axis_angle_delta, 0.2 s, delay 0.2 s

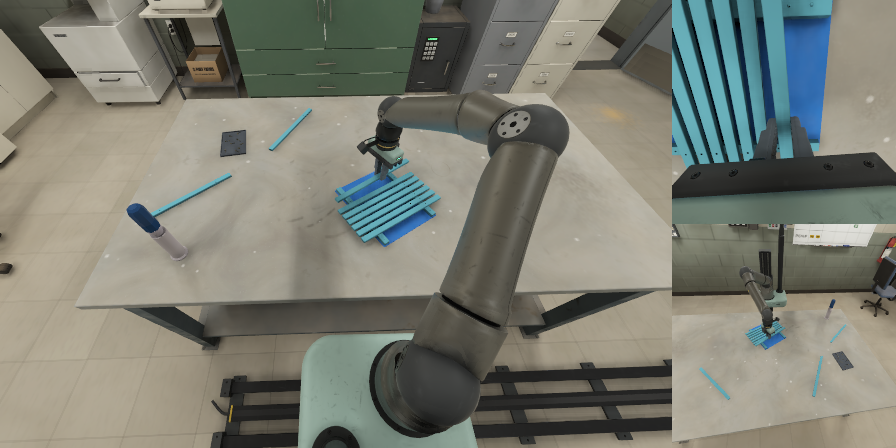R 638 -11 53, 0 0 -100, 81 58 0, 16. Base. Camera 5 149 670, 57 -1 -82, -2 -100 0

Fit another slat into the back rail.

position: -0.3 0.6 -0.2; rotation: 0.03 0.00 1.00 2.6; gripper: 0.0
